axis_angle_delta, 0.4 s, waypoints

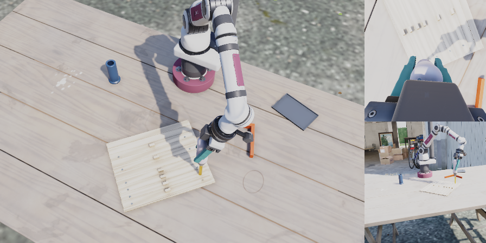R 384 203 155, 12 -35 -93, -95 -32 0, 35. Camera 862 392 1091, -49 -25 -83, -46 89 0

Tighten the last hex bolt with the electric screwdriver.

position: 0.2 -0.9 0.2; rotation: 0.95 0.31 0.00 3.0; gripper: 2.6
